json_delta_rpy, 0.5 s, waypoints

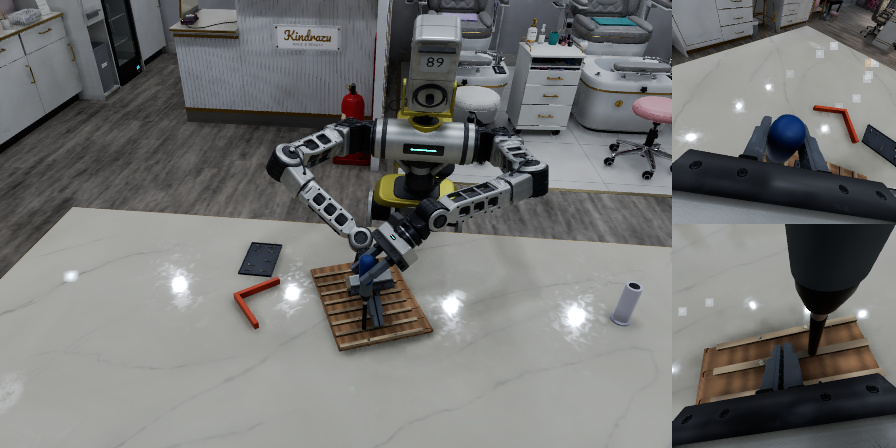R 584 -84 32, 67 30 -68, 40 -91 0, 2. L 608 -129 200, 47 -71 -53, -83 -55 0, 34. Base. Camera 1492 -57 940, -82 -12 -57, -15 99 0

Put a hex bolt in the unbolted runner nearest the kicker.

{"right": {"position": {"x": -0.8, "y": -1.0, "z": -2.9}, "rotation": {"roll": -0.3, "pitch": 0.5, "yaw": -0.1}, "grip": 0.06}, "left": {"position": {"x": 1.7, "y": 4.0, "z": 28.7}, "rotation": {"roll": 0.2, "pitch": -0.1, "yaw": 0.0}, "grip": 0.00}, "base": {"forward": -0.1, "left": 0.0, "turn_left": 0.0}}
